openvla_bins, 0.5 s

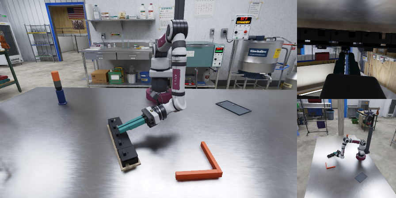R -97 110 548, -89 37 -26, 39 33 -86, 6. Camera 1137, -1 -92 -40

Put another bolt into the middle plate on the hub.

126 131 131 128 128 128 0
